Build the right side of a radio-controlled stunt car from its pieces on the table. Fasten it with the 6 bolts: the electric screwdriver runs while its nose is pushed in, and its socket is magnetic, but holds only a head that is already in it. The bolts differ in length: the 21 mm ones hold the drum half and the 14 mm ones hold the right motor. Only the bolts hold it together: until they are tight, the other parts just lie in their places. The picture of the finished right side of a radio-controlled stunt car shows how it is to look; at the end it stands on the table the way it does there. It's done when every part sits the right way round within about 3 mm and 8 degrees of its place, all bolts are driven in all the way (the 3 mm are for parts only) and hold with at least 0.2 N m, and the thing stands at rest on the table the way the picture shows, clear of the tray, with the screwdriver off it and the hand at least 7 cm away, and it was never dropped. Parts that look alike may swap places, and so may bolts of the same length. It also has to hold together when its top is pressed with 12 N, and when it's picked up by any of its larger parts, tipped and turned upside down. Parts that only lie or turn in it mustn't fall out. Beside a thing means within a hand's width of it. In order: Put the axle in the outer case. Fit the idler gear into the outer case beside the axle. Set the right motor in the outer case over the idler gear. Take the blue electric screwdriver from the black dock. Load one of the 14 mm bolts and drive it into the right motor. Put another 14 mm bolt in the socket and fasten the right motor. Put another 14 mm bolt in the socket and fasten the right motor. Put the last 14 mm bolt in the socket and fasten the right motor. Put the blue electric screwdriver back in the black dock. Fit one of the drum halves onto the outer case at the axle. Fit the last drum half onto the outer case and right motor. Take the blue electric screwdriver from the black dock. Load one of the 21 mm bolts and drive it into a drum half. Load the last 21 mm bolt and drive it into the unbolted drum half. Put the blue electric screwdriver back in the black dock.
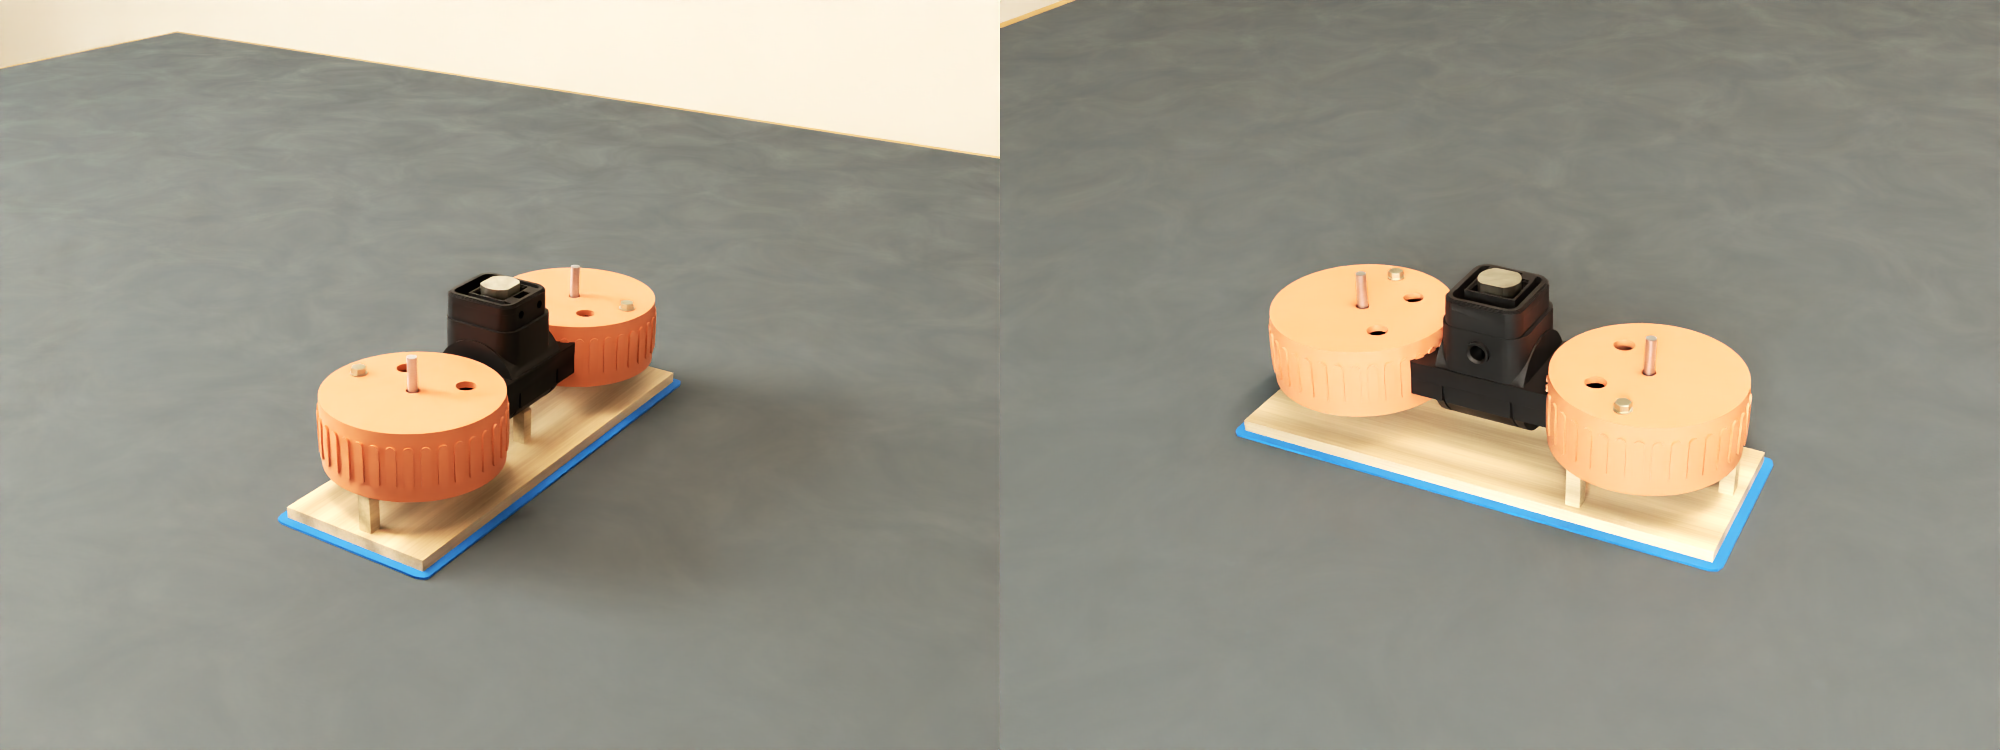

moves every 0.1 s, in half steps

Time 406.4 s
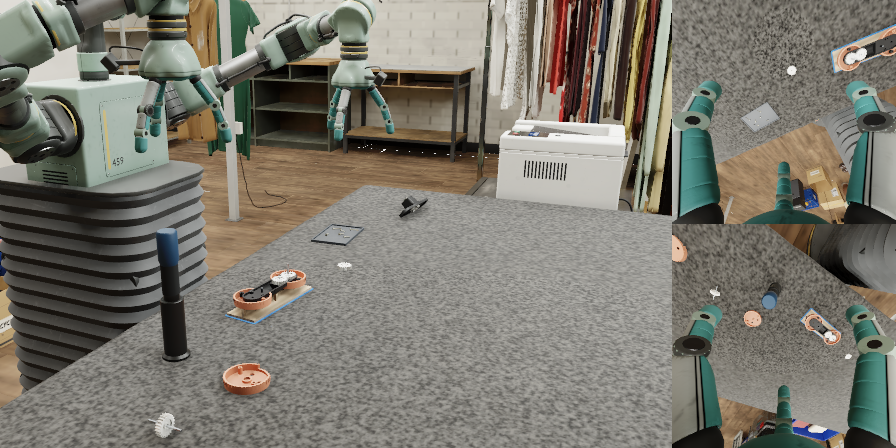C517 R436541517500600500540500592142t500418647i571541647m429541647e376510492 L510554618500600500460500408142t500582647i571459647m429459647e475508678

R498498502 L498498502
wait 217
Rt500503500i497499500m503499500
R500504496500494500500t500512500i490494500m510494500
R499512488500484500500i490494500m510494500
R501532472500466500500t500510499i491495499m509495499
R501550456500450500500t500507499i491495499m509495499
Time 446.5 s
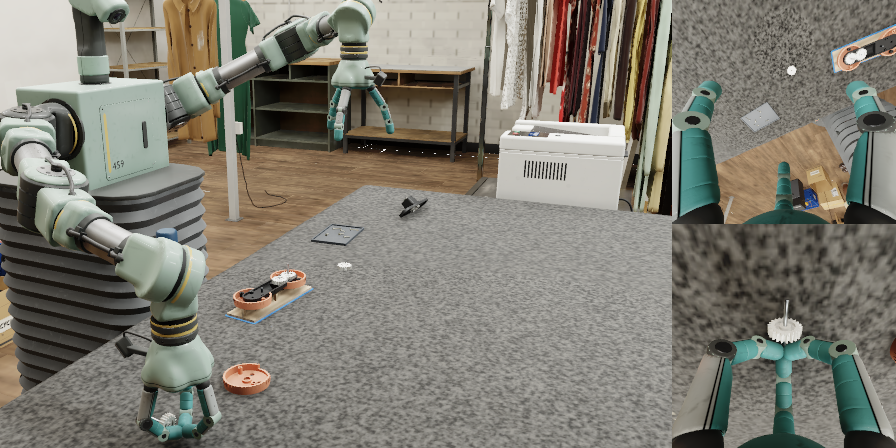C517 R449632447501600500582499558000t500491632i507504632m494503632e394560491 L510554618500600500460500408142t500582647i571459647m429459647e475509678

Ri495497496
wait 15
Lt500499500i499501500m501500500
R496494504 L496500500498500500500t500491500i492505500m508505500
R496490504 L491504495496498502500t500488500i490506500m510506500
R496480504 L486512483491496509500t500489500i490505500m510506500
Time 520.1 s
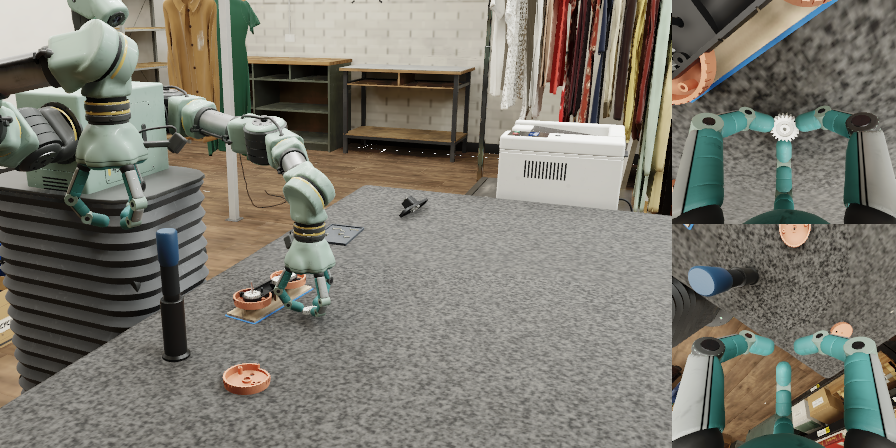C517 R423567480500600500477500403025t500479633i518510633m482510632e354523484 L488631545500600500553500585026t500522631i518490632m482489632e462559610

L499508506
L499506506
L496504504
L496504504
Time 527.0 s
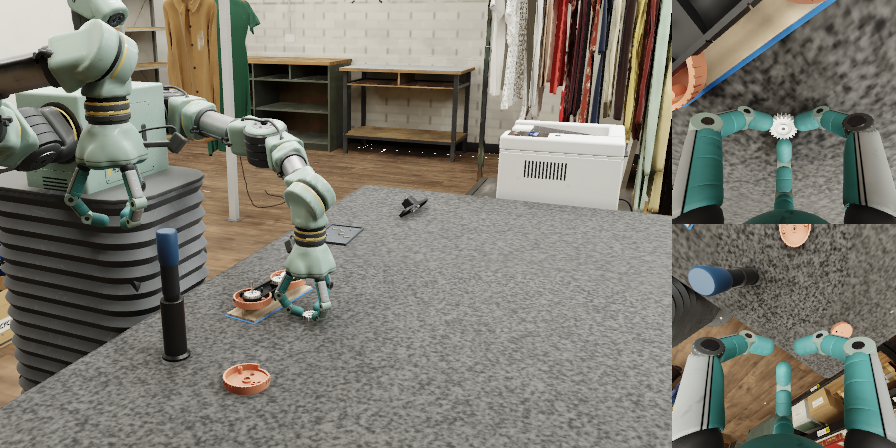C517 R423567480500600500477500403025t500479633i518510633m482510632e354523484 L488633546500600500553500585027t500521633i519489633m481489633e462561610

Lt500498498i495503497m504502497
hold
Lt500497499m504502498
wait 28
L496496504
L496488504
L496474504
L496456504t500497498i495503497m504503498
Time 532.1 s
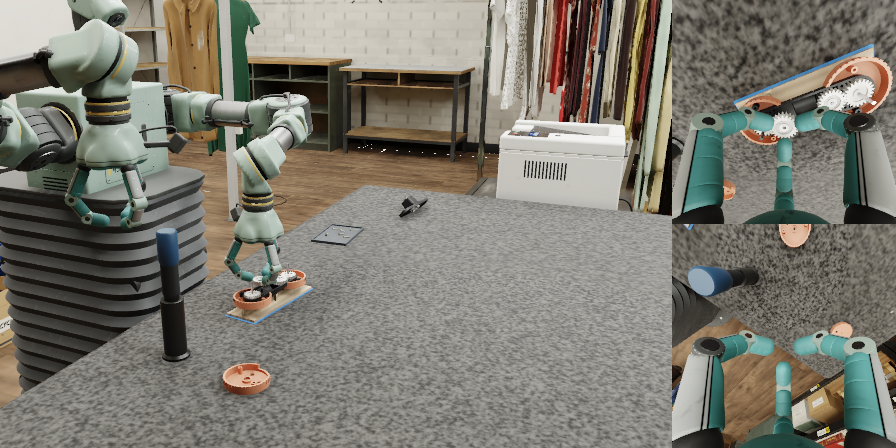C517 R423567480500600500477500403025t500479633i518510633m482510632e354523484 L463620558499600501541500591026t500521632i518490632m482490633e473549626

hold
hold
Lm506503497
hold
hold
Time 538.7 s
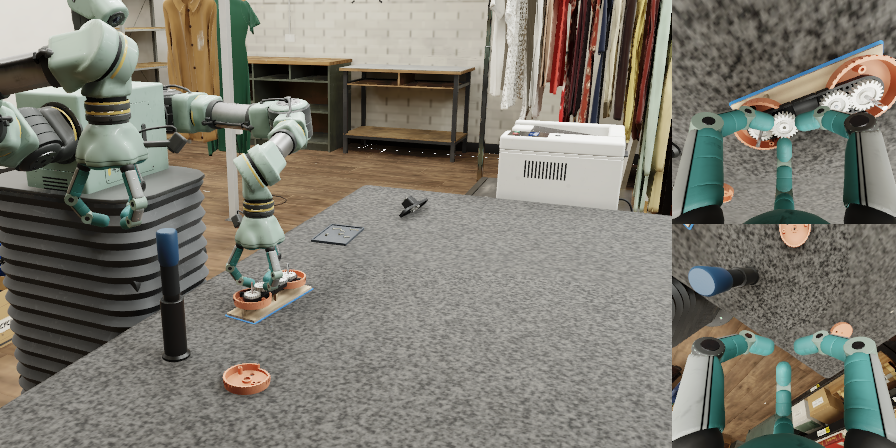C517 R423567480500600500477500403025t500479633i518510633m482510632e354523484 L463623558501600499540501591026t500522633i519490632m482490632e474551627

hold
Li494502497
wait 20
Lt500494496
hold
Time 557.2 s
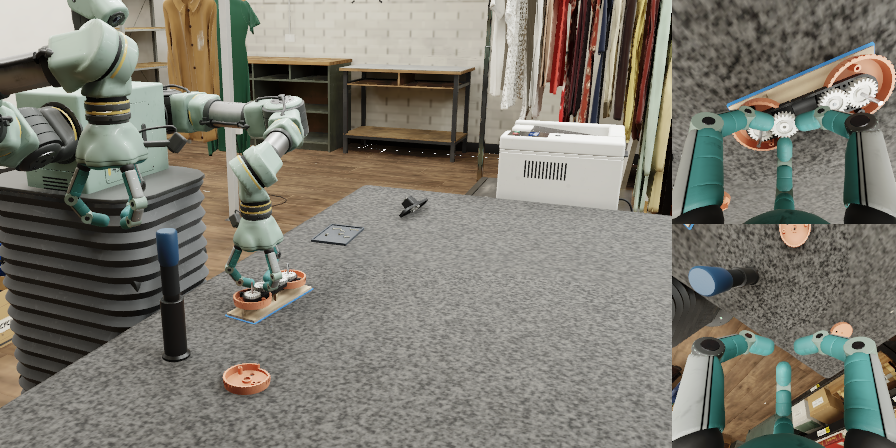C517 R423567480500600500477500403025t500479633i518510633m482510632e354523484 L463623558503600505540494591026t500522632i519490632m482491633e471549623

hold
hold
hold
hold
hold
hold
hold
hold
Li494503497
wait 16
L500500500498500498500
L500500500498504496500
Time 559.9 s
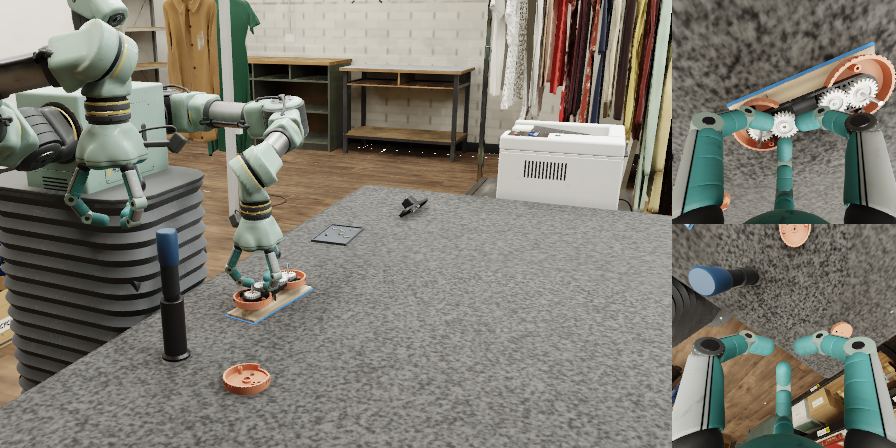C517 R423567480500600500477500403025t500479633i518510633m482510632e354523484 L463623558503600505540494591026t500522632i519490632m482491633e471549623

L500500500498510496500
L500498500498516498500
L500498500498518500500
L498500500
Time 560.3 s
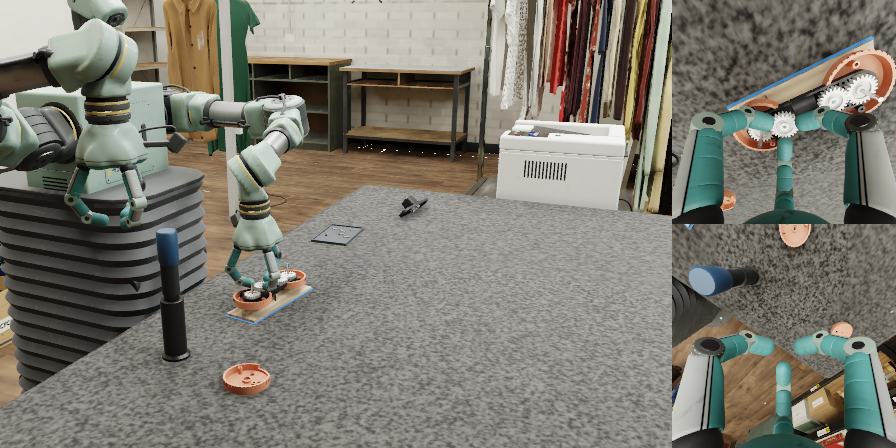C517 R423567480500600500477500403025t500479633i518510633m482510632e354523484 L463623558504600504545495589026t500522632i519490632m482491633e472549623

L500500498500498500500
L500498498500486498500
L500498498500494498500
L500498498500508500500
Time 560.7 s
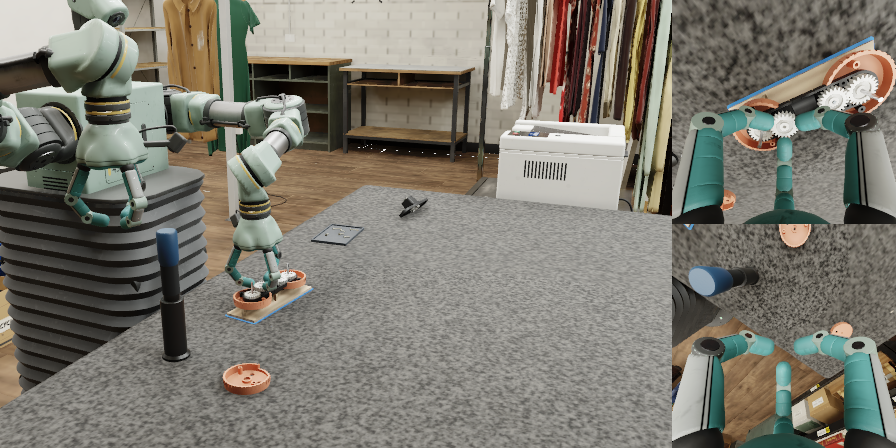C517 R423567480500600500477500403025t500479633i518510633m482510632e354523484 L463623557504600504543495590026t500522632i519490632m483491633e472549623

L500500500500512500500
L500500500500504500500
L500498502500492498500
L498498500500488498500
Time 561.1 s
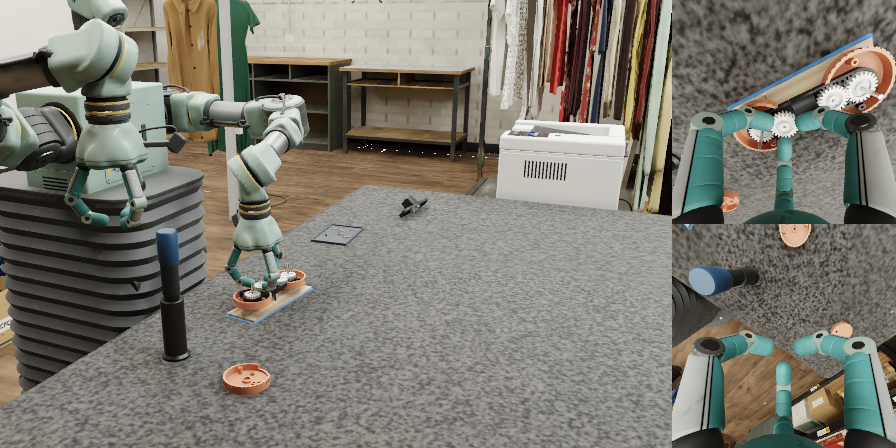C517 R423567480500600500477500403025t500479633i518510633m482510632e354523484 L463623557504600504546494589026t500522632i519490632m483491633e472549623

L498498500500498500500
L498500498498510500500i495503497
L498500498498506500500
L500500500498496500500
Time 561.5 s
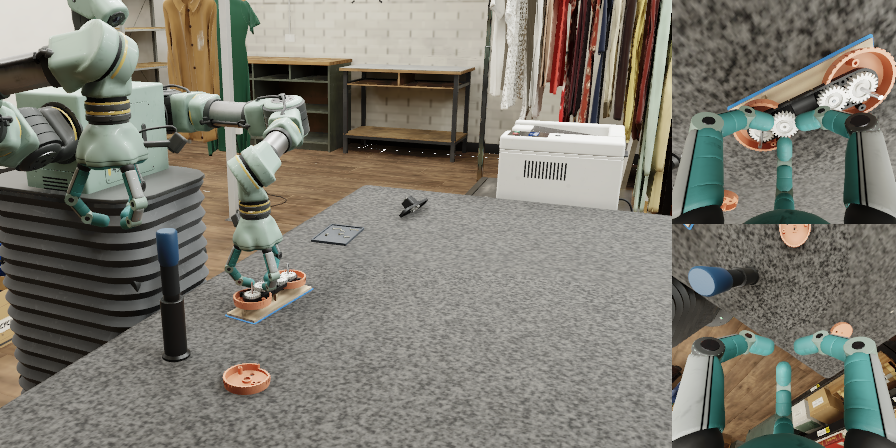C517 R423567480500600500477500403025t500479633i518510633m482510632e354523484 L463623557504600504547495588026t500522632i519490632m483491633e472549623

L500500500500490500500i495503498
L500500498500490500500
hold
hold
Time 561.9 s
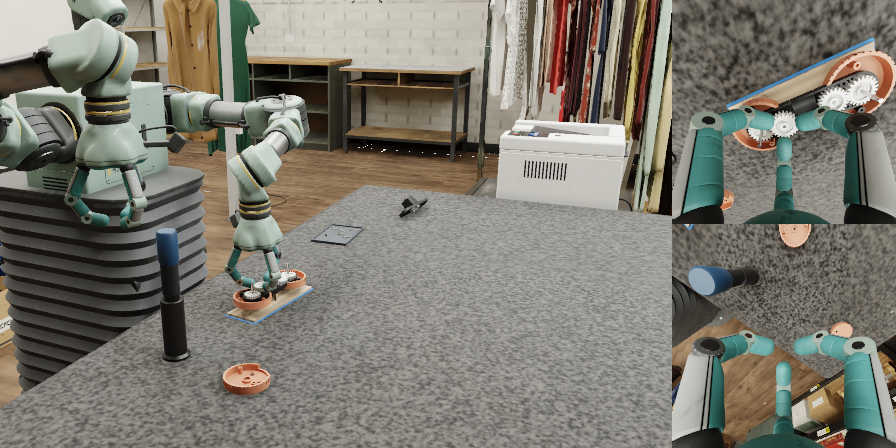C517 R423567480500600500477500403025t500479633i518510633m482510632e354523484 L463623557504600504542495590026t500522632i519491632m483490633e472549623

Lm502502499
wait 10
Lm502503499
Li494502498
hold
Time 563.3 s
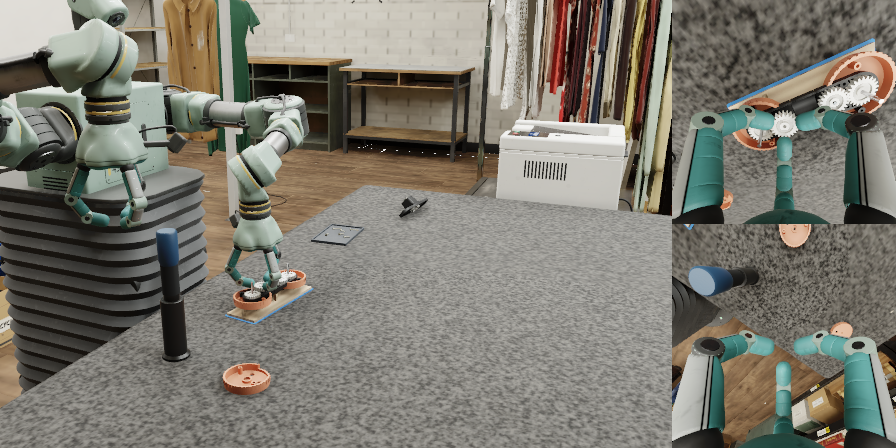C517 R423567480500600500477500403025t500479633i518510633m482510632e354523484 L463623557504600504542495591026t500523632i519491632m483491633e472549623

hold
hold
Lm502502498
hold
hold
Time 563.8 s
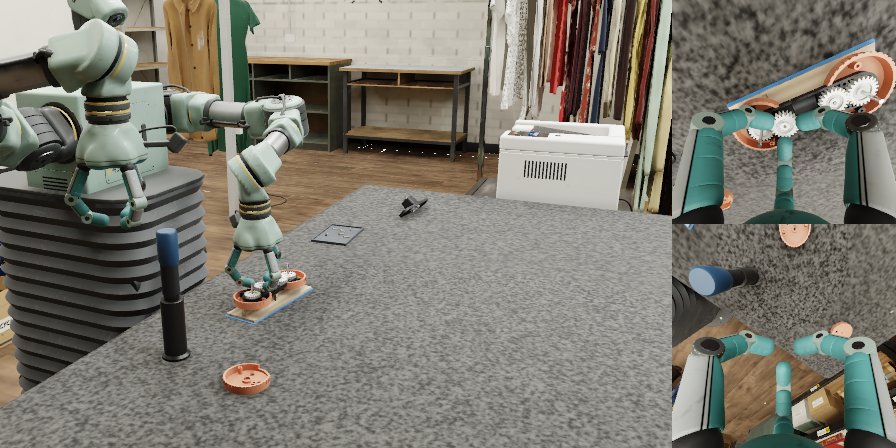C517 R423567480500600500477500403025t500479633i518510633m482510632e354523484 L463623557504600504542495591026t500523633i519491632m483491633e472549623

hold
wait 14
Lm502503499
hold
hold
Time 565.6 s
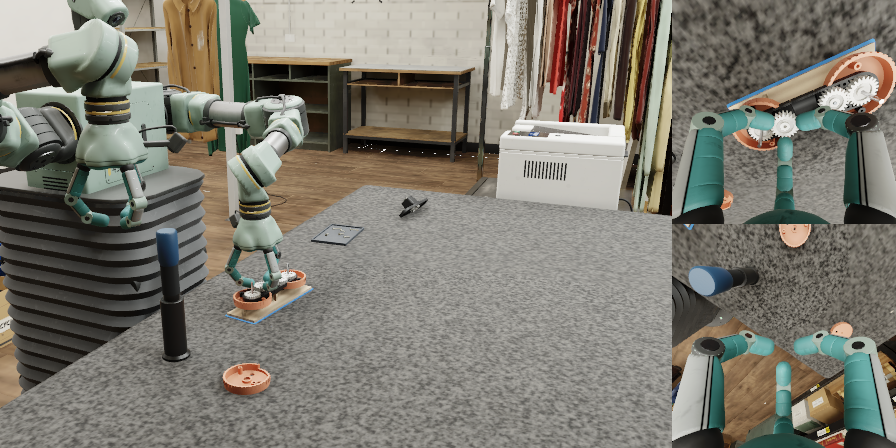C517 R423567480500600500477500403025t500479633i518510633m482510632e354523484 L463623557504600504542495591026t500523633i519491632m483491633e472549623

hold
L500498498
L500496498m502502498
L500494500500504500500
L500494500500510500500
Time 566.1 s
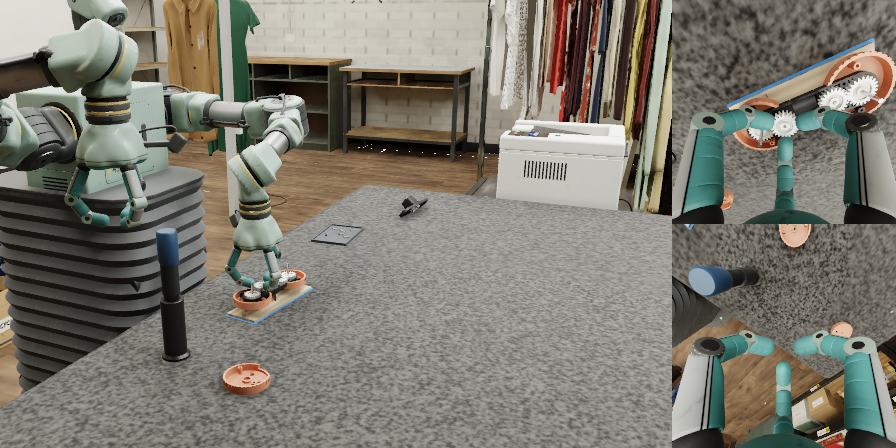C517 R423567480500600500477500403025t500479633i518510633m482510632e354523484 L463623557504600504543495590026t500522632i519491633m482492633e472549623

L500492500498518500500
L498494500498526500500i494503497
L498494504500532500500m504503498
L498496504500534500500
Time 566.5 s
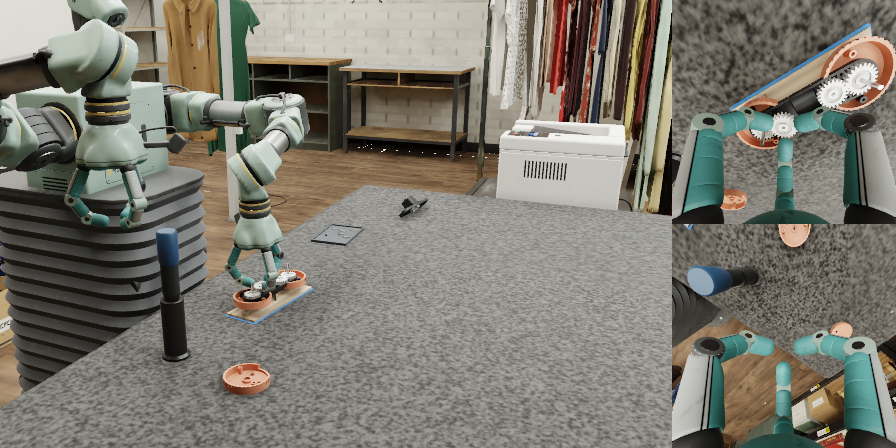C517 R423567480500600500477500403025t500479633i518510633m482510632e354523484 L464622557504600503554495584026t500521631i518489633m481491633e472548623

L499496506500532500500
L498496504500526500500i495505496m505503497
L498496502500518500500m505502497
hold
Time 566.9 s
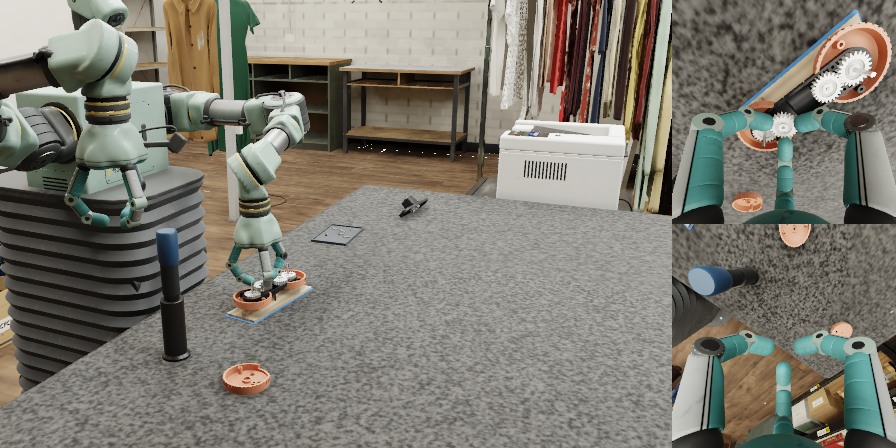C517 R423567480500600500477500403025t500479633i518510633m482510632e354523484 L464622557505600503565495576026t500521631i518489633m481491633e472547624

hold
hold
hold
Lt500496498
Li494505496m505502497
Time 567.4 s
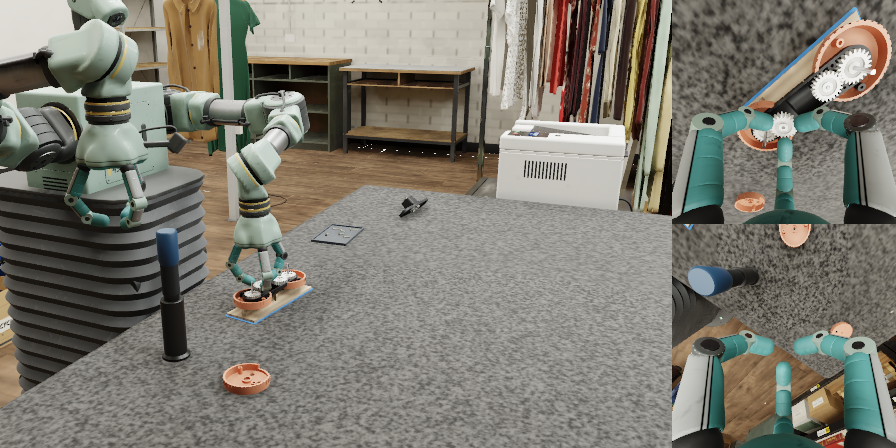C517 R423567480500600500477500403025t500479633i518510633m482510632e354523484 L464622557505600503566495575026t500521631i519489633m482490633e472547623

hold
hold
hold
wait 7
Li493505495m506501497
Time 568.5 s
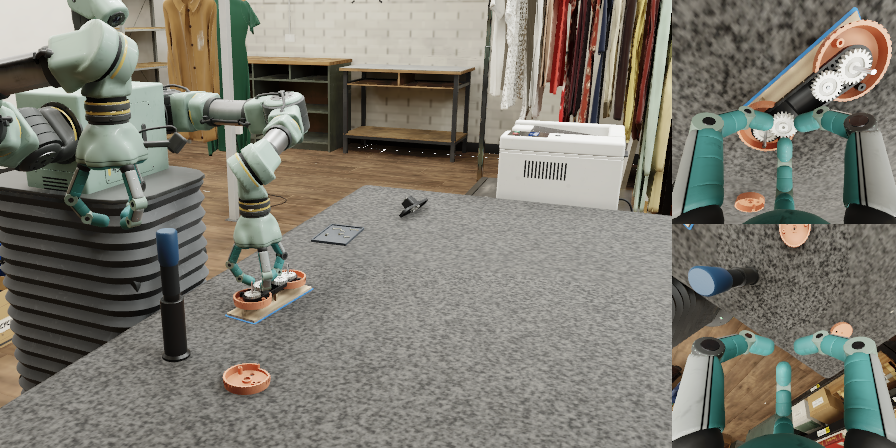C517 R423567480500600500477500403025t500479633i518510633m482510632e354523484 L464622557505600503566495575026t500521632i519489633m482490633e472547623

hold
hold
Lm505502497
Li493504495
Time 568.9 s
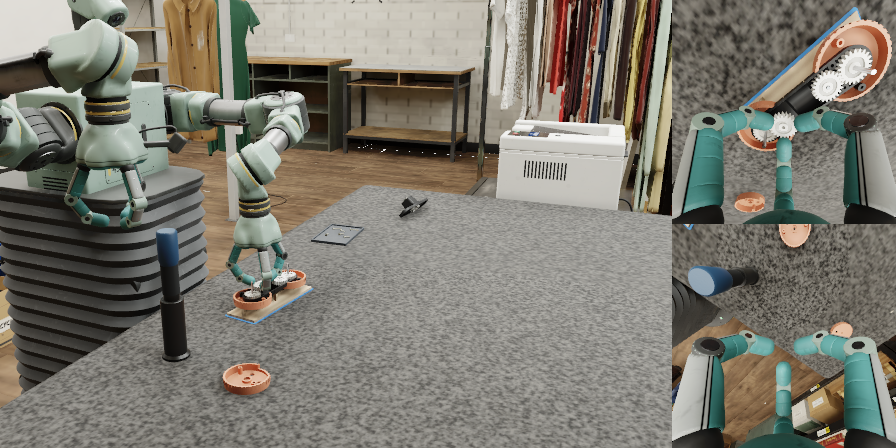C517 R423567480500600500477500403025t500479633i518510633m482510632e354523484 L464622557505600503566495575026t500521632i519490633m482489633e472547623

hold
hold
hold
Lt500497499
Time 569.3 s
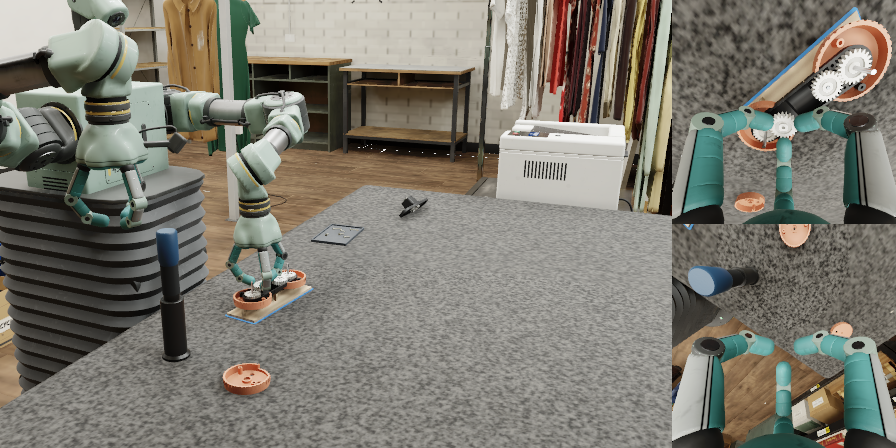C517 R423567480500600500477500403025t500479633i518510633m482510632e354523484 L464622557505600503566495575026t500521632i519490633m482490633e472547623

hold
hold
Lt500496498
Li493503496
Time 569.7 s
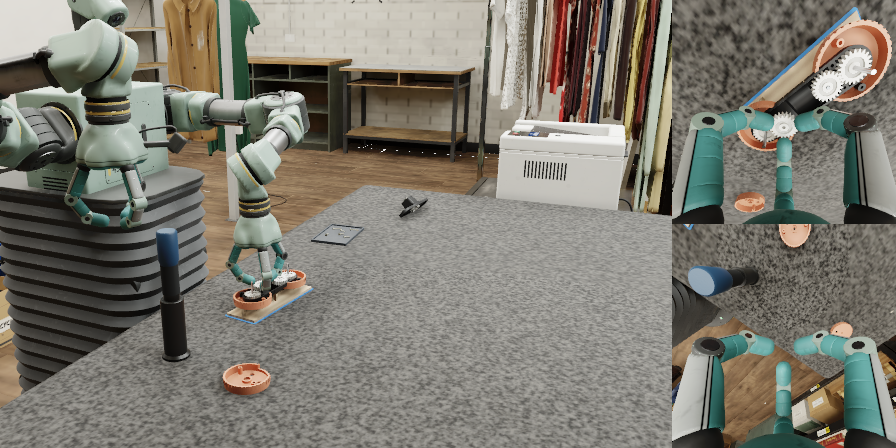C517 R423567480500600500477500403025t500479633i518510633m482510632e354523484 L464622557505600503566495575026t500521632i519490632m482490633e472547623

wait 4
Lm506502497
hold
hold
L500498504498502500500
L500498504494504505500
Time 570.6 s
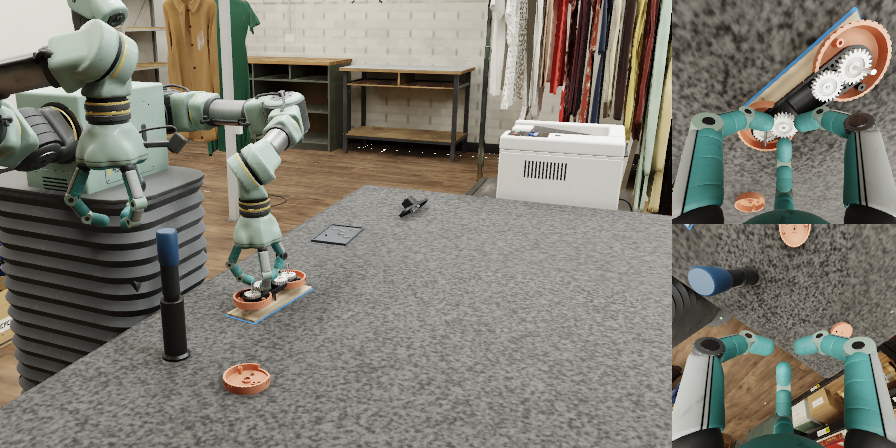C517 R423567480500600500477500403025t500479633i518510633m482510632e354523484 L464622557505600503566495575026t500521632i518490632m482490633e472547624

L501500506491506509500
L501500508489506511500
L501500508489506511500
L501500508491504509500
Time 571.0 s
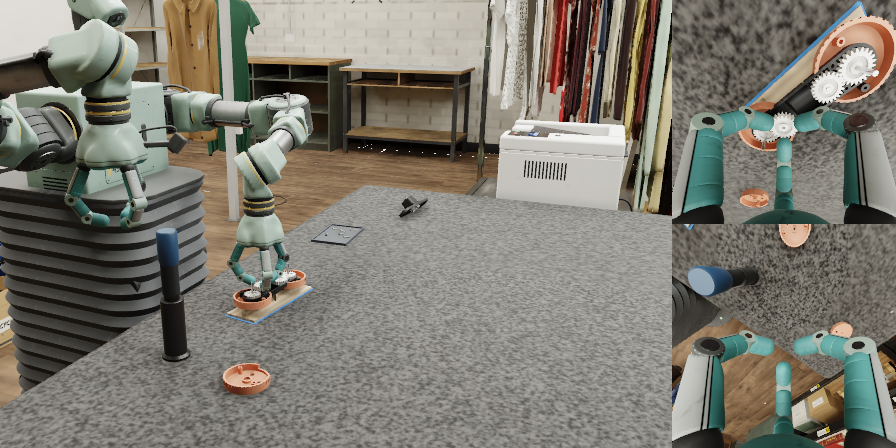C517 R423567480500600500477500403025t500479633i518510633m482510632e354523484 L464623557500600498568502573026t500521632i518490632m482490633e474549627

L499500506
L498502504
Li493503496
L498502502500494500500
